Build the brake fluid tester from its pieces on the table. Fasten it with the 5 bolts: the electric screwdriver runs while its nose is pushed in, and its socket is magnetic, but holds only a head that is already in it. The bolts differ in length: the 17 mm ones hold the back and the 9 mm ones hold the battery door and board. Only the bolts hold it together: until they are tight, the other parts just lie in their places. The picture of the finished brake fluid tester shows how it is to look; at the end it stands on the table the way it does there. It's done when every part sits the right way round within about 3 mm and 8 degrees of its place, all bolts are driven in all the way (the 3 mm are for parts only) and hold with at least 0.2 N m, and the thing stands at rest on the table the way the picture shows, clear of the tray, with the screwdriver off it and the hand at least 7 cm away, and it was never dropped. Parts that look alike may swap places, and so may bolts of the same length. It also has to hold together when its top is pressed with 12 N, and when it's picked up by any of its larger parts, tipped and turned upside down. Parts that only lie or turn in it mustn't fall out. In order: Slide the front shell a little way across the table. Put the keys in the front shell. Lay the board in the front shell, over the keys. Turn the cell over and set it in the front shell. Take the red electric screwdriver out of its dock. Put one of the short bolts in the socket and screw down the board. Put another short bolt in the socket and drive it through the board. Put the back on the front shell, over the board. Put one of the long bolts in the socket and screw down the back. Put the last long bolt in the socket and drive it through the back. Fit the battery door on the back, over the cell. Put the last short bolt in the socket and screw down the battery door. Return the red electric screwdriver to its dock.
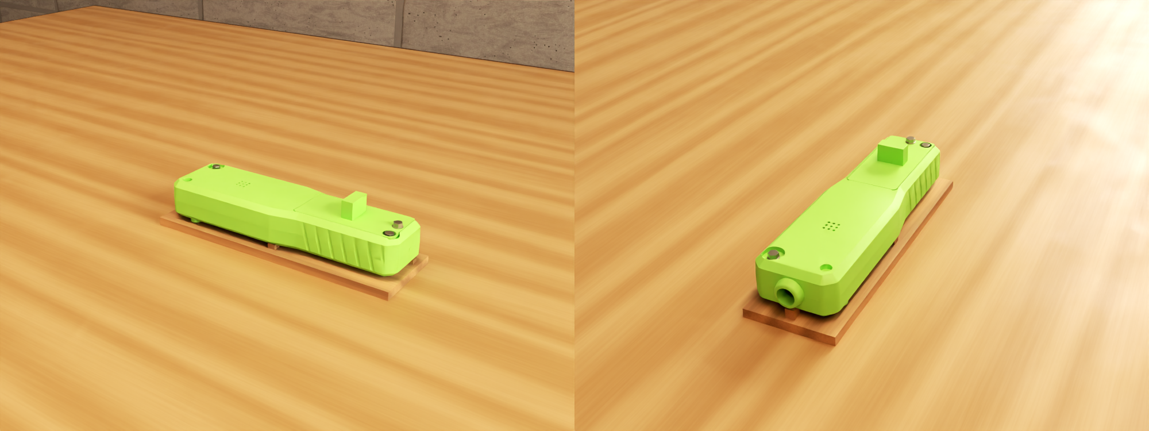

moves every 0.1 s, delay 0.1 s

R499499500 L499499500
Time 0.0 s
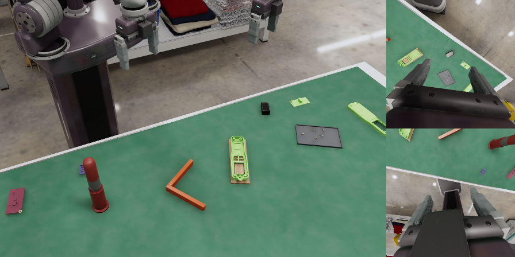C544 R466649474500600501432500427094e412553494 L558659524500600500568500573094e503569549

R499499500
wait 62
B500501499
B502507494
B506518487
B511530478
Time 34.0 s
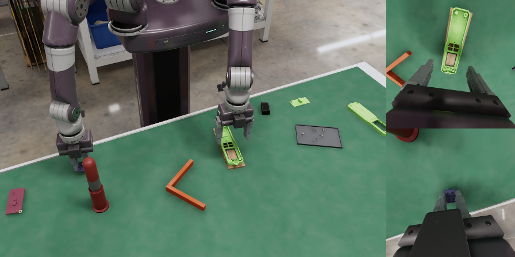C544 R418726444500600500402500483025e427603469 L534712460500600500597500523080e534601505

R500475500
R501482501
R501491501
hold
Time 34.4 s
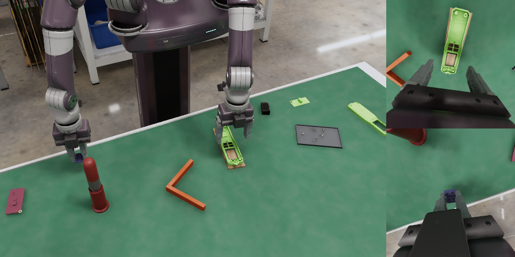C544 R418716443500600500402500482025e428595472 L534712460500600500597500523080e534601505

hold
R500498501
R500498501
hold
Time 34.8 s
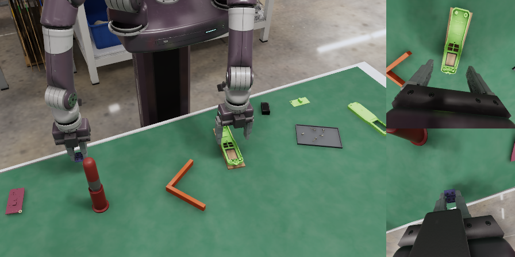C544 R418715443500600501402501482025e428595472 L534712460500600500597500523080e534601505

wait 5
R501499501
R504499500500499500500 L504498502500499500500
R509499498500497500500 L508497503
R518498495500493500500 L515496506500498500500
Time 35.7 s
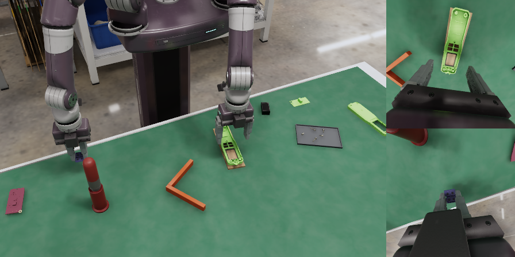C544 R418715443500600501402501482025e428595472 L534712460500600500597500523080e535601505

R527498493499489500500 L521494508500496500500
R536499490499486500500 L529491511500495500500
R543499489500483499500 L534490514500495500500
R548499490500481499500 L536489517500494500500
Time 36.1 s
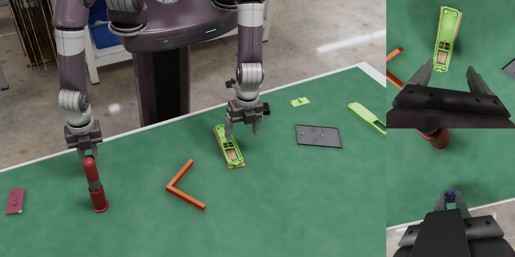C544 R429715440500600500405500468025e436595470 L543710463500600500596500528080e540598507

R551500492500481499500 L537488519500494500500
R551500496500481499500 L537488522500494499500
R551500499500480499500 L536488524501493499500
R551500501499480499500 L535488526501493500500
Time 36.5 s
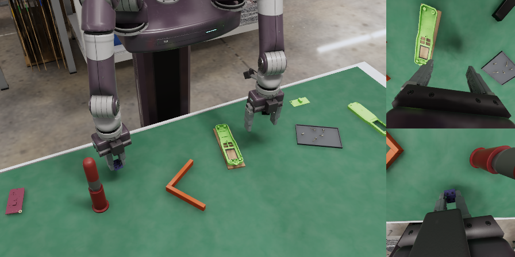C544 R449715436500600501418501443025e450596467 L558706470500600499593501536080e549592512

R551499504499481499500 L535488528501493500500
R551499507500481499500 L534488532500493499500
R551499509500481499500 L532488534500493499500
R550500512500481499500 L530488535501492500500
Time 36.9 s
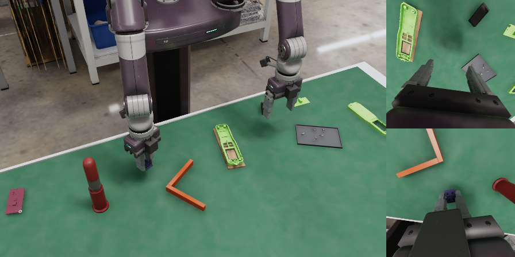C544 R471716436500600500437500422025e464596468 L573701481500600499589501545080e558586519

R549499514500481499500 L527489535501492500500
R547499516500482499500 L522490532501493499500
R544500518500483500500 L517492528501495499500
R542500521501483500500 L512493520501497500500
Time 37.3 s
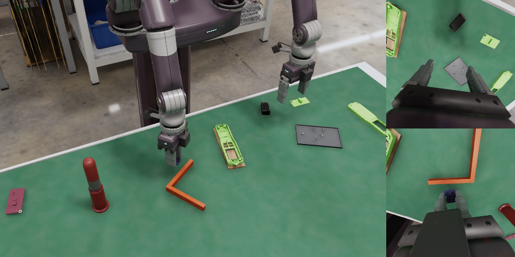C544 R491715441500600500460500408025e478597472 L584696495500600499584501555080e565580528

R542500523501483499500 L508495513500498500500
R541500524500483499500 L503497507
R540499525500483499500
R538499527500483499500
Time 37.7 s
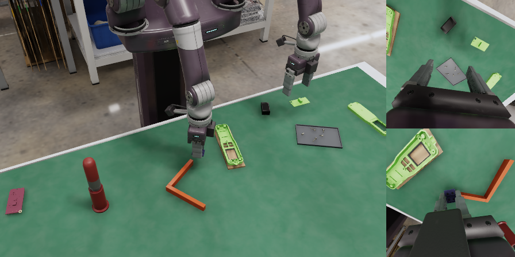C544 R509716450500600500484500401025e490598479 L588695501500600499582501558080e567578532

R535499529501483499500
R532500528501484499500
R528502526500486500500
R522504521500489500500
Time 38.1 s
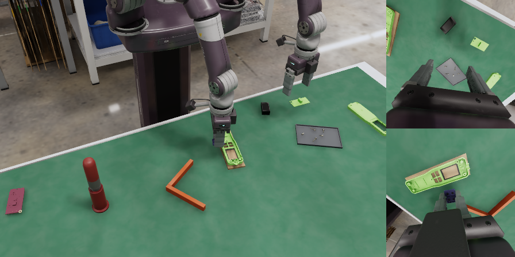C544 R524716461500600500508500400025e499598486 L588695501500600499582500558080e567578532

R515505516501492499500
R508505509501495499500
R503504504
hold
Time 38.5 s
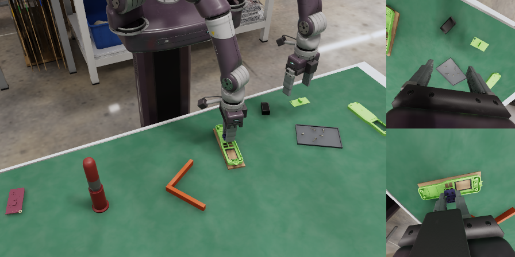C544 R532718468500600501521501402025e504601490 L588695501500600499582500558080e567578532

hold
hold
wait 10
R500501501
R500503501
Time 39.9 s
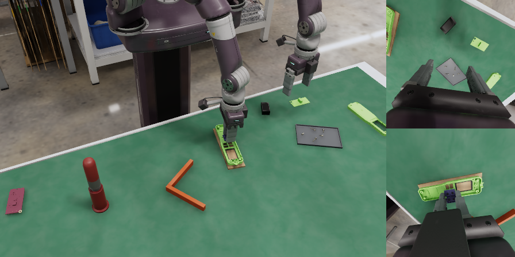C544 R532719468500600501521501402025e505601490 L588695501500600499582500558080e567578532

R499506500
R499509500
R499511500
R499511500499499500500
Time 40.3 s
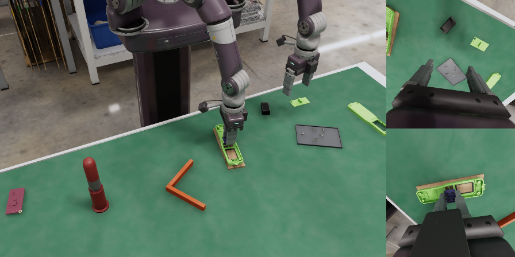C544 R532722468500600501521501402025e505603490 L588695501500600499582500558080e567578532

R500508500
R499505501
R499503500
R499502500
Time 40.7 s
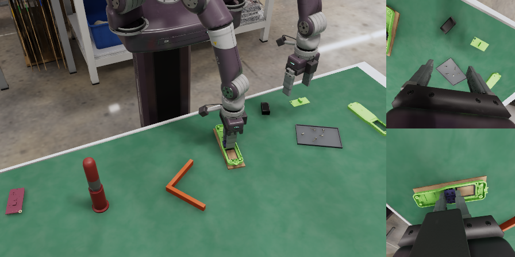C544 R532726468500600500522500402025e506607489 L588695501500600499582500558080e567578532

R500502500
R500502501
hold
R499501501
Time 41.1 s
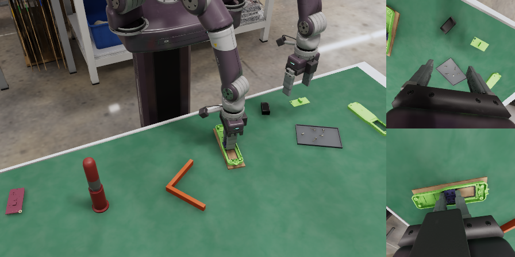C544 R533727468500600500522500402025e507608489 L588695501500600499582500558080e567578532

hold
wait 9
R499500501501500500514
R499499501
hold
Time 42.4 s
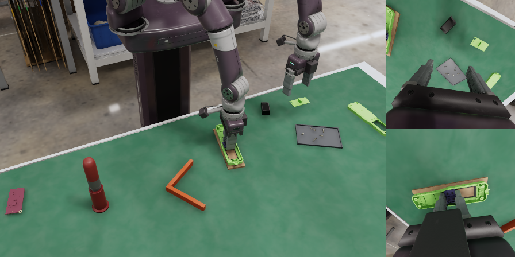C544 R533727468500600501522501402025e507608489 L588695501500600499582500558080e567578532

R499498501499500499488
R498499502
R497499503500500500500
R497499503
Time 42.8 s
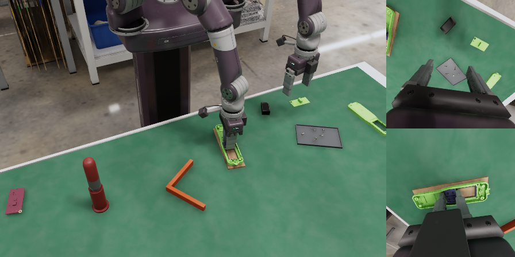C544 R532727468500600500522500402027e507608489 L588695501500600499582500558080e567578532

R498498501
hold
R499499498
R499499498
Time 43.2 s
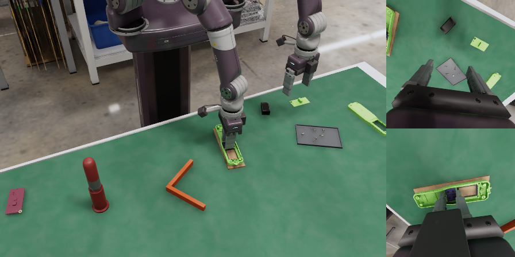C544 R532727469500600501522501402027e507607489 L588695501500600499582500558080e567578532

R499499498
R499499498
hold
hold
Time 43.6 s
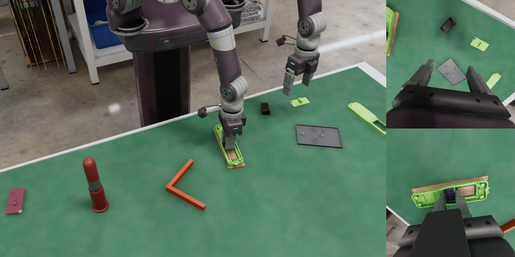C544 R532727468500600501522501402027e506608489 L588695501500600499582500558080e567578532

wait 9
R499499500500500500506
R499498500
R499496500500500500526
R499491501
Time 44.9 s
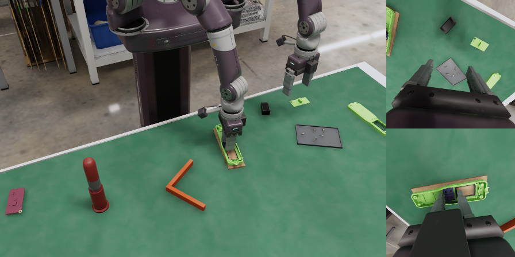C544 R532726467500600501522501402033e506608489 L588695501500600499582500558080e567578532

R500485501
R500481502
R499480503
R500483502
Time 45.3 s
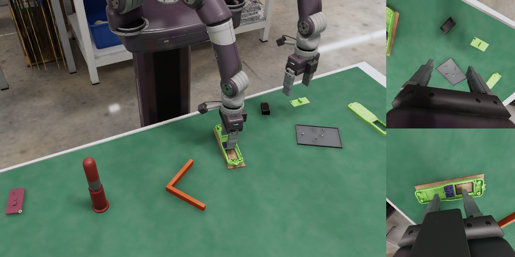C544 R532721468500600501522501402055e505603490 L588695501500600500582500558080e567578532

R500488502
hold
hold
hold
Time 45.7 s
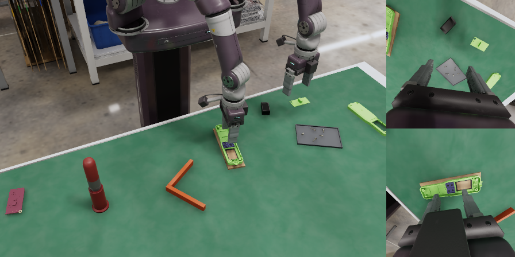C544 R532716468500600501522501402055e504599491 L588695501500600500582500558080e567578532

hold
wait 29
B500492500
B500477500
B500462500
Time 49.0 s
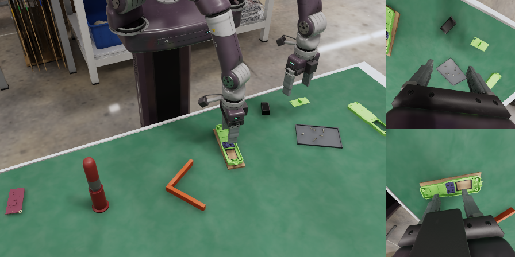C544 R532716468500600501522501402055e503599491 L588695501500600499582501557080e566578531

L494497498501500499500 B500453500
B501452500
B501460500
R503499502 B500476500
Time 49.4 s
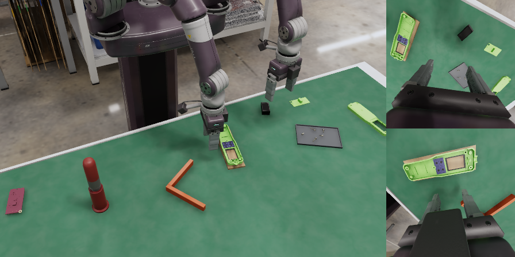C544 R514716460500600501522501402055e487599483 L570694492500600500582500558080e549578523

hold
hold
hold
hold
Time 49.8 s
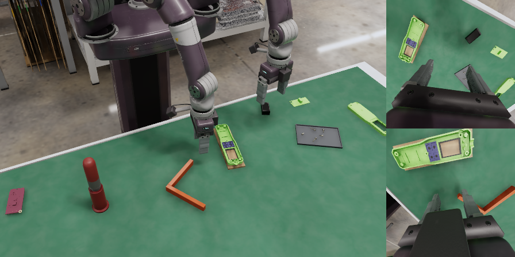C544 R510716458500600501522501402055e482599480 L566695490500600500582500558080e544578521

hold
hold
hold
hold
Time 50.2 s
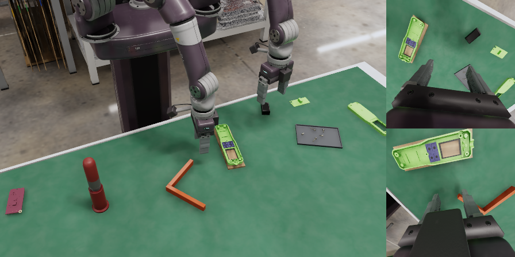C544 R509716457500600501522501402055e482599480 L566694490500600500582500558080e544578521

hold
hold
hold
hold
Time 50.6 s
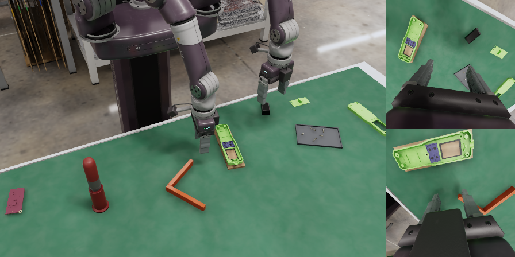C544 R510716458500600501522501402055e482599480 L566695490500600500582500558080e544578521

hold
hold
R497496500
R495491499500500500521
R491483497
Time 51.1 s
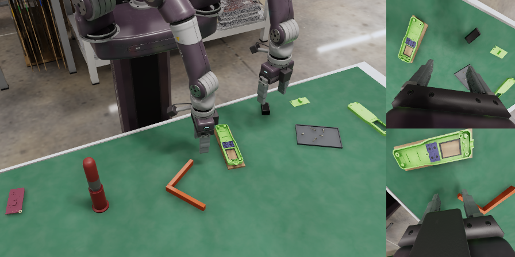C544 R509715457500600501522501402055e482599480 L566695490500600500582500558080e544578521

R488476495
R483469492
R478463489
R474461485
